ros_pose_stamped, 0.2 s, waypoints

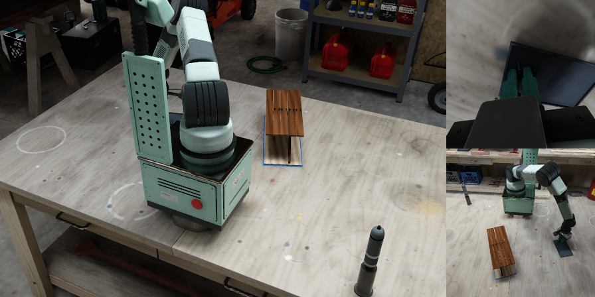R 329 346 15, 2 -2 -100, 75 66 0, 10. Camera -927 -554 1003, 72 37 -58, 45 -89 -1
pose: {position: {x: 0.3294, y: 0.3457, z: 0.0154}, orientation: {x: 0.413, y: 0.911, z: -0.006, w: 0.012}}
gripper: {position: 0.0101}

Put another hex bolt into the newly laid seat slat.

pose: {position: {x: 0.3294, y: 0.3457, z: 0.0153}, orientation: {x: 0.412, y: 0.911, z: -0.006, w: 0.012}}
gripper: {position: 0.0001}
